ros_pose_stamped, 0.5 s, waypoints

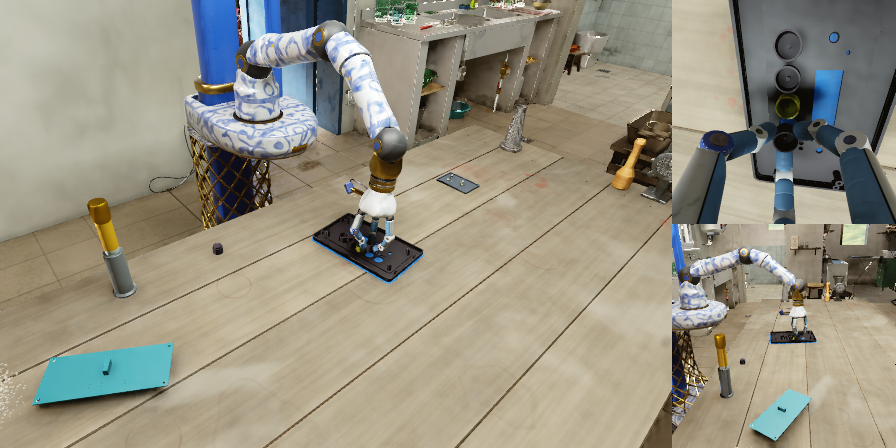R 663 -81 40, 1 -14 -99, 39 91 -12, 20, tips 0 -17 146, 16 9 146, -15 9 147. Base. Camera 1226 -725 679, -60 56 -57, 66 75 4
pose: {position: {x: 0.6634, y: -0.0811, z: 0.0397}, orientation: {x: 0.198, y: 0.978, z: -0.065, w: 0.021}}
gripper: {position: 0.0195}
thumb: {thumb_x: 0.0000, thumb_y: -0.0165, thumb_z: 0.1465}
index: {index_x: 0.0162, index_y: 0.0094, index_z: 0.1458}
middle: {middle_x: -0.0155, middle_y: 0.0093, middle_z: 0.1466}
base: {forward: 0.0000, left: 0.0000, turn_left: 0.000}

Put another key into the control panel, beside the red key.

pose: {position: {x: 0.6639, y: -0.0798, z: 0.0292}, orientation: {x: 0.198, y: 0.978, z: -0.065, w: 0.021}}
gripper: {position: 0.0048}
thumb: {thumb_x: 0.0000, thumb_y: -0.0085, thumb_z: 0.1432}
index: {index_x: 0.0060, index_y: 0.0036, index_z: 0.1409}
middle: {middle_x: -0.0043, middle_y: 0.0030, middle_z: 0.1413}
